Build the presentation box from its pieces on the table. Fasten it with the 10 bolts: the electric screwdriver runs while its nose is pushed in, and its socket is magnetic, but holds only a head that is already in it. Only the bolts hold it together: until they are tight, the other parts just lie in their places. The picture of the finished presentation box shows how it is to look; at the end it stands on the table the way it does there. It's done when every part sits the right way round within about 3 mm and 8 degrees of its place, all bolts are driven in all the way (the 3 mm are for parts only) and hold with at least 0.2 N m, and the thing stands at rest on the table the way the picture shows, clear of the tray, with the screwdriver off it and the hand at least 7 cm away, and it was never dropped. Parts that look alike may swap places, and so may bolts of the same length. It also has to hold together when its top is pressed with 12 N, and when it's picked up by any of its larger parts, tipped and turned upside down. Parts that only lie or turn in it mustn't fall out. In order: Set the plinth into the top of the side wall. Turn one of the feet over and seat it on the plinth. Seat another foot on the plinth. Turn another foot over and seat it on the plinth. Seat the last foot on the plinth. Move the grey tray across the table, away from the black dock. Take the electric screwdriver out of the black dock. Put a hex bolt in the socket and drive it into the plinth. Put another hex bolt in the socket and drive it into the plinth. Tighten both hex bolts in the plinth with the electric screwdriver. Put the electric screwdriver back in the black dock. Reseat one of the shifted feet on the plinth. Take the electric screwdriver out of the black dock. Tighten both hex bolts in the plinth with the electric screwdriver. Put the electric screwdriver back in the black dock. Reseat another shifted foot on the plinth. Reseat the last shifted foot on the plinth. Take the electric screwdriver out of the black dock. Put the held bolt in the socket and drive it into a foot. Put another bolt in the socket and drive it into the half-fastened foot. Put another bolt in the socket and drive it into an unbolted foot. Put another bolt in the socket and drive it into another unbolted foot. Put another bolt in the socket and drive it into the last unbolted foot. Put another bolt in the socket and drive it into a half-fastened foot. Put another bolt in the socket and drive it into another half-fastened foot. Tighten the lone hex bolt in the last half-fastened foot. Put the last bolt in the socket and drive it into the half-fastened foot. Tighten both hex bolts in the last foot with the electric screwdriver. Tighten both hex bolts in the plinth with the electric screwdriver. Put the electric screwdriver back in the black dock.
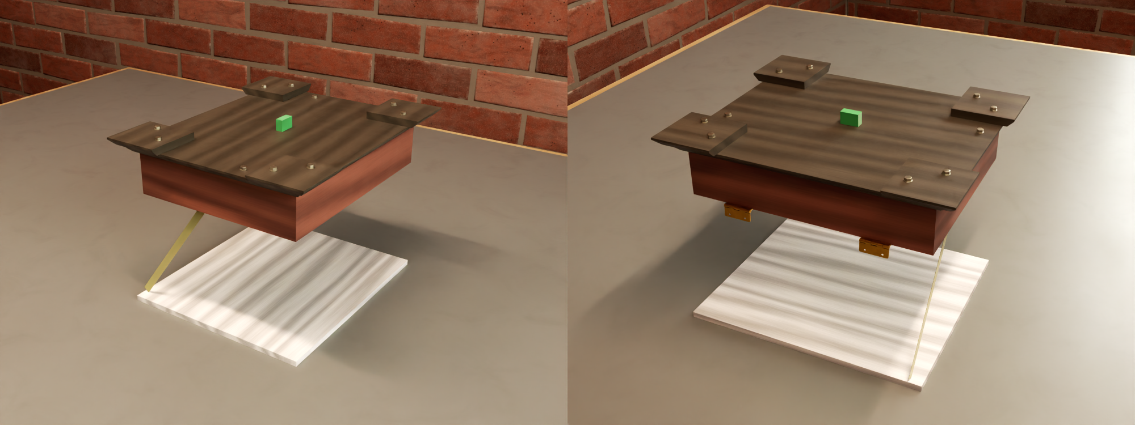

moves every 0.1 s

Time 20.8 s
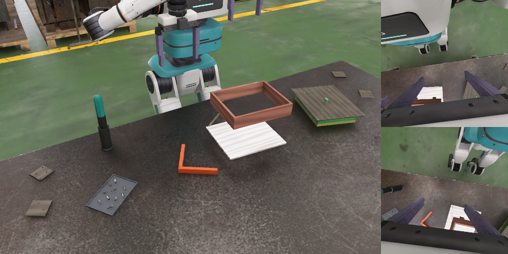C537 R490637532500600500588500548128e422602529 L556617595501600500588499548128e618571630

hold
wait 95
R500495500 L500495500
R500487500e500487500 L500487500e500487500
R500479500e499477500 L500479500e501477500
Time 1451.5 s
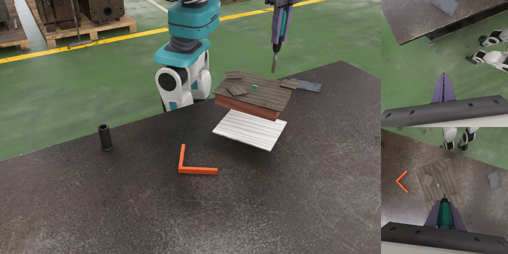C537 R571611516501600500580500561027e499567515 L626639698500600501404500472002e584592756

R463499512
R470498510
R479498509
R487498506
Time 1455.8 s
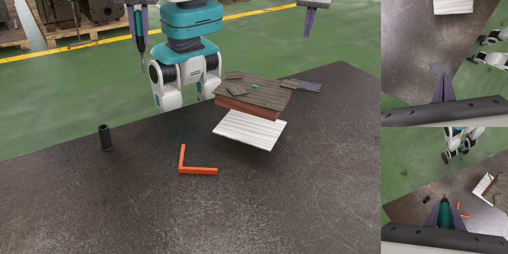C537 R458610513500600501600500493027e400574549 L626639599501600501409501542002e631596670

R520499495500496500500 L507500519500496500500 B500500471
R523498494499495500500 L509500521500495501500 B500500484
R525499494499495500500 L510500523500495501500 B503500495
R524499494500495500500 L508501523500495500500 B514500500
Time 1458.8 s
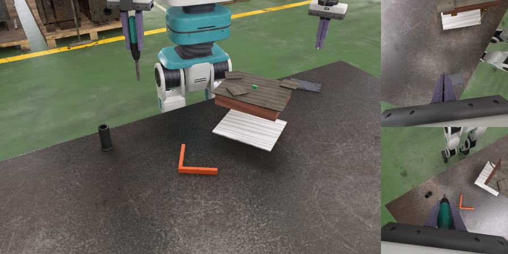C537 R456610499500600500599500485027e401570542 L631640572501600501413500549002e643593642

R492497496
R486505493
R479516490
R474524488
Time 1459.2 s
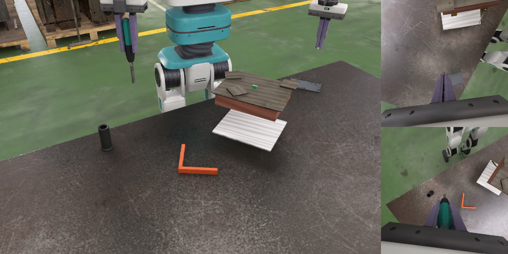C537 R451612496500600500599500485027e399572544 L631640572501600501413500549002e643593642

R471528486
R469530485
R468530484
R468529483
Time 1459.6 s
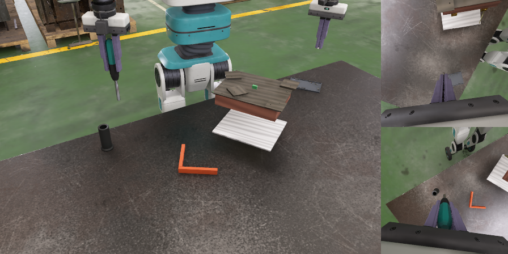C537 R437626489500600500599500485027e394577548 L631640572501600501413500549002e643592642

R468529484
R469529485
R474526486
R481521489
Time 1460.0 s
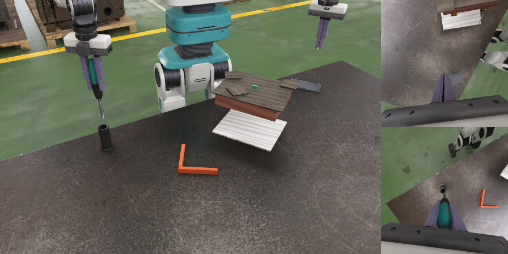C537 R424639482500600501599500485027e392581550 L631640572501600501413500549002e643592642

R491514494
R497507498
hold
R500499501
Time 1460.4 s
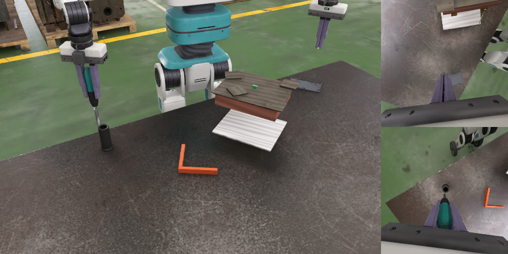C537 R421643481500600500599500485027e392582550 L631640572501600501413500549002e643592642

hold
hold
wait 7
R501501503
R502504507
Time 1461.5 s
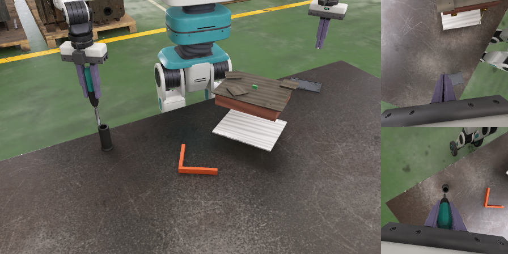C537 R421644481500600500599500485027e392582550 L631640572501600501413500549002e643593642

R503506510
R503507512
R502510510
R501511506
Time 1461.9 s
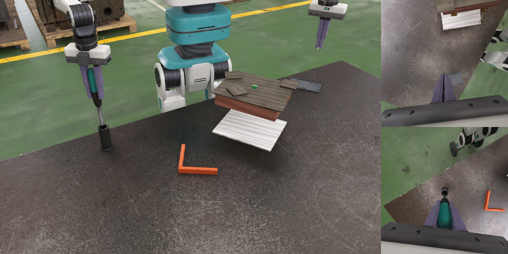C537 R423647486499600500599501485027e389583553 L631640572501600501413500549002e643593642

R501511503
R501511502
R500508501
R500505500
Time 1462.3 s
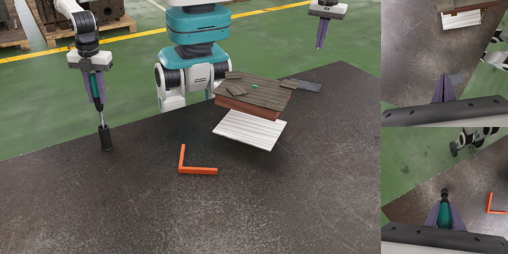C537 R423652487500600500599500485027e389584554 L631640572501600501413500549002e643593642

R500502500
hold
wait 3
R500500500
R500504499
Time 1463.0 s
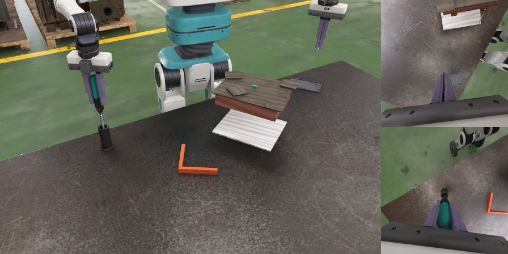C537 R423653487500600500599500485027e389584554 L631640572501600501413500549002e643593642

R499510500
R500517500
R500521501
R500523501e501500498
